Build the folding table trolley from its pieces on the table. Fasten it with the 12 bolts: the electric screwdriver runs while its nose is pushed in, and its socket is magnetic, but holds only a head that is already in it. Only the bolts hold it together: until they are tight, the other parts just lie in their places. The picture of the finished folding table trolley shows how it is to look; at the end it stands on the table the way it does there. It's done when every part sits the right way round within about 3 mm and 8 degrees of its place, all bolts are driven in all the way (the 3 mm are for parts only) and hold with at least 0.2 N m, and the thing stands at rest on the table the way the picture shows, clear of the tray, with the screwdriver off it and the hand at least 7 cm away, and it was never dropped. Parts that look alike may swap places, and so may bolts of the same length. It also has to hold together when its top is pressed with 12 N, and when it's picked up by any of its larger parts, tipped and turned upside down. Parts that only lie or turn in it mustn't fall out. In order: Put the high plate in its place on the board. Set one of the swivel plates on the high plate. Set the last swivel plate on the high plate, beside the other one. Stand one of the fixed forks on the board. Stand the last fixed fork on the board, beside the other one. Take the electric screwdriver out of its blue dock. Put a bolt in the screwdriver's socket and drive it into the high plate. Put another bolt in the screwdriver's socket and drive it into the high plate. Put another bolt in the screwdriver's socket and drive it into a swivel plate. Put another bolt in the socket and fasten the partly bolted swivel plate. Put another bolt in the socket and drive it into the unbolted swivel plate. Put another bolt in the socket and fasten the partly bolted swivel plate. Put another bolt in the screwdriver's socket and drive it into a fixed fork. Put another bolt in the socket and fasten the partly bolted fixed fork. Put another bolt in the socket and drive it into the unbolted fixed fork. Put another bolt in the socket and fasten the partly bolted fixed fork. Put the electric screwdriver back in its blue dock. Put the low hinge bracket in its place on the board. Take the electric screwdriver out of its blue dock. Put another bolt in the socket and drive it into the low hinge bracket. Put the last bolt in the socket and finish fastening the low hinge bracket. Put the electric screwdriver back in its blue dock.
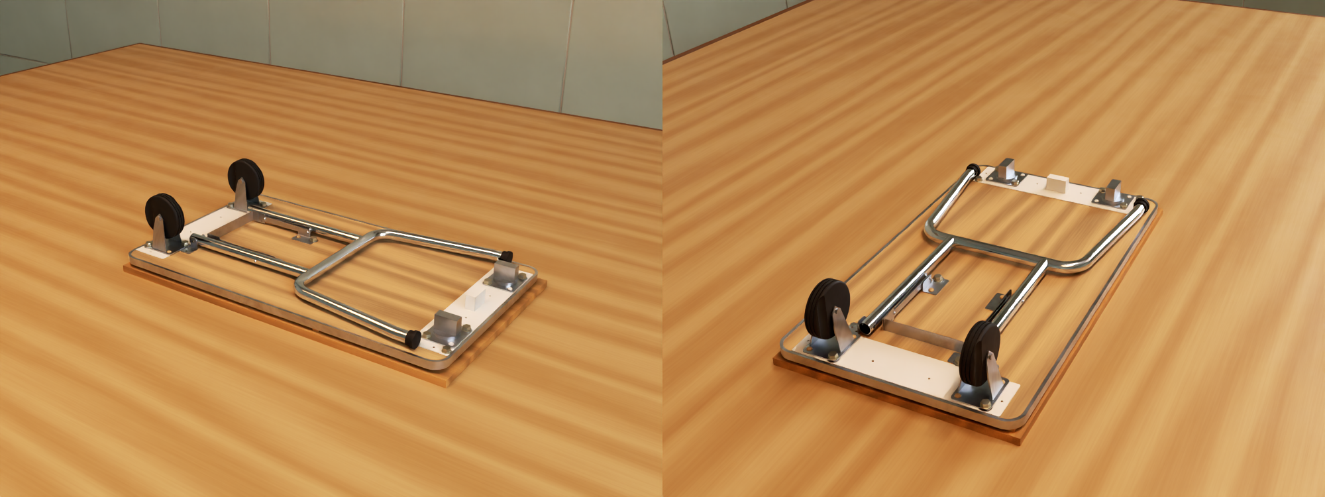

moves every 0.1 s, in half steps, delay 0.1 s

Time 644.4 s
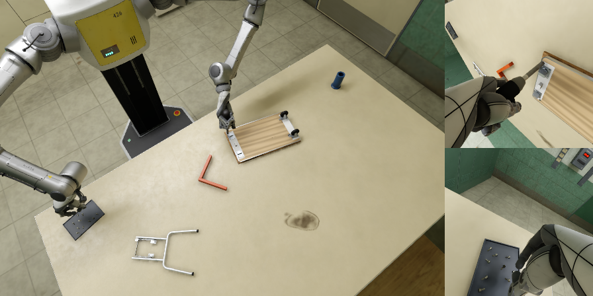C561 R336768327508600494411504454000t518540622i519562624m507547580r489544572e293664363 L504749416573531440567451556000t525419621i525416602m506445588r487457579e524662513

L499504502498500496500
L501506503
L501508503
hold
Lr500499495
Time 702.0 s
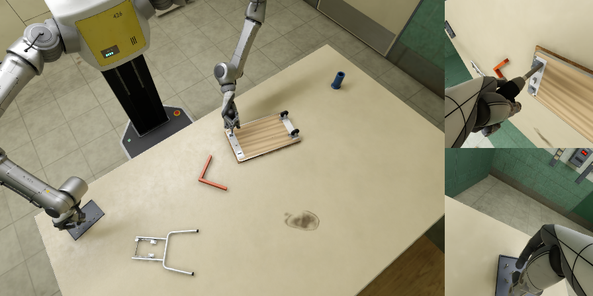C561 R339768314508600494409505458000t518539622i519562624m507547580r489544571e299666360 L509749417573531439567451556000t525419621i525417601m506446588r488458579e523659513

hold
hold
hold
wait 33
R499514502500502500500 L501500503
R502534501499506502500 L501494503501500503500
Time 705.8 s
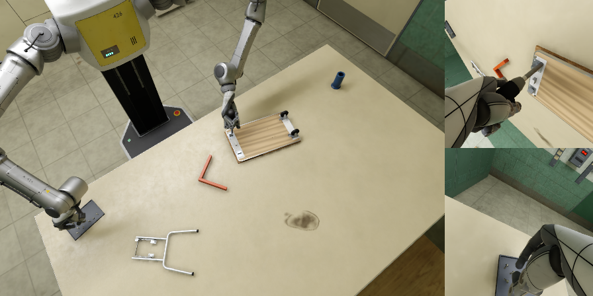C561 R339768314508599494409505458000t518539622i519562624m507547580r489544571e299666360 L509749417573531439567451556000t525419621i525417601m506446588r488458579e523659513

R502544501497508501500 L508496510494500510500
R503542502 L518502516485498516500
R501532506500502500500 L523504524479500525500e499530561
R498524503e518516497 L529508526476500530500
R499514502 L532512525476500530500
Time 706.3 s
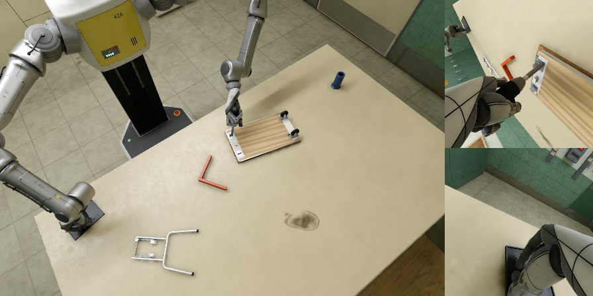C561 R340780314507600493407504462000t518539622i519562624m507547580r489544571e303673359 L513750420568535436573468561000t525419621i525417601m506446588r488458579e524663523

Ri500499500 L530516527476500530500
Rt501504500i500496500 L528520523478500531500
Rt501505500 L523520517479500529500
Ri500496500 L512512510485502519500
Rt500500499i500500501 L503498507
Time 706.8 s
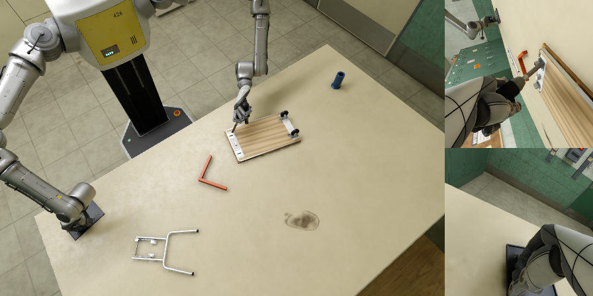C561 R340780314507600493407504462000t518543622i520558623m507547580r489544571e305674359 L520755425559537428577501564000t525419621i525417601m506446588r488458579e522669532

Rt500502499i500498500m500500498r500500498 L499488502
Rt500503499m500500496r500500497 L499482502
Rr500500497 L501486503
Rm500500497r500500497 L501492503
Rm500500497r500501497
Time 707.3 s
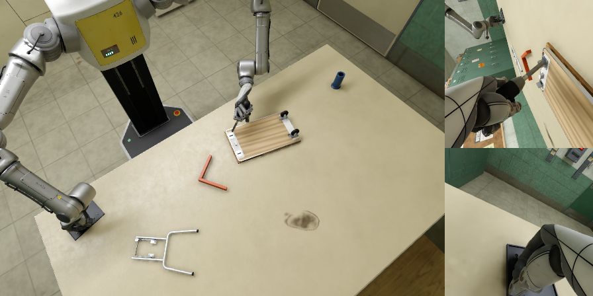C561 R340780314507600493407504462000t519544622i520556623m507548577r489544568e305674359 L521753426558537428577502563000t525419621i525417601m506446588r488458579e522668533

hold
hold
hold
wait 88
R499490502 L501488503
R499470502 L505468508
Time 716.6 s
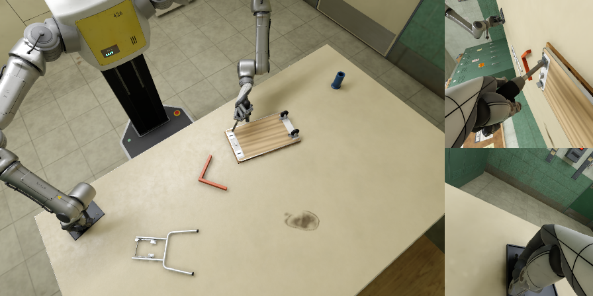C561 R340780314507600493407504462000t519544622i520556623m507548574r489545566e305674359 L521753426558537428577502563000t525419621i525417601m506446588r488458579e522668533

R511454509500508500500t500503499i500498499 L499450502501500503500
R537452528500522500500 L486440484501502503500
R559460542500534500500 L472446466500504504500
R576472548502538501500t500502499 L457464451496504510500
R583484553503538499500t500502499 L447480445492504512500
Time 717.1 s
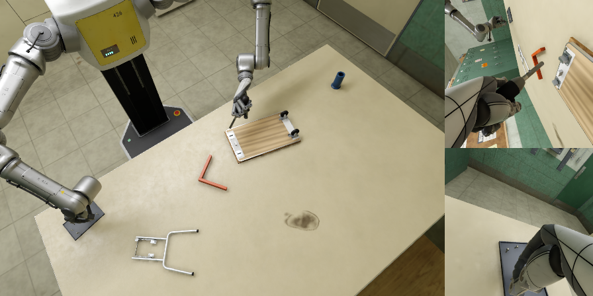C561 R349770320506599491402504480000t519544622i520556623m507548574r489545566e307670358 L517740421556538426578504562000t525419621i525417601m506446588r488458579e522661535

R584492554504536500500t500502499 L443492447492502516500e506528454
R583496556504534500500 L441496448490502520500
R580498556504534500500 L437502446488504523500
R580500556506532499500 L437510446487504527500
R580500556507532500500 L437514450485502531500
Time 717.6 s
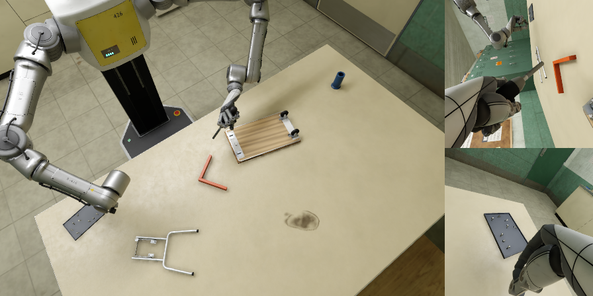C561 R372768335503600493401504513000t519544622i520556623m507548574r489545566e325677356 L502740405547540422577524559000t525419621i525417601m506446588r488458579e523669524

R580498556507532500500 L438516456485502531500e493556444
R579498555507532497500e566528509 L444520462487502527500
R579496555508532495500 L449518468489502521500
R577494554510530495500 L457518475
R576498556510530495500 L464522482498500503500
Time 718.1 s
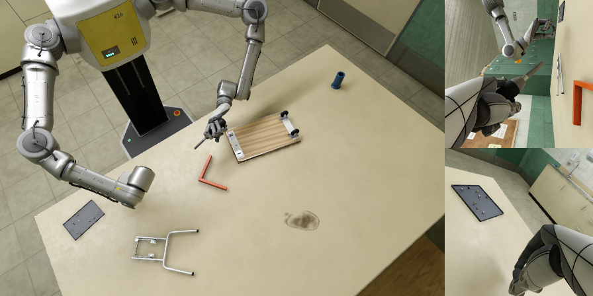C561 R394768350503600499409503542000t519544622i520556623m507548574r489545566e342684358 L487746394536541416569548554000t525419621i525417601m506446588r488458579e521683511

R579498555510532495500 L473518487
R579498555512532493500 L481510493
R577496554511530490500 L489502498
R575496553510530488500
R574496552511532486500
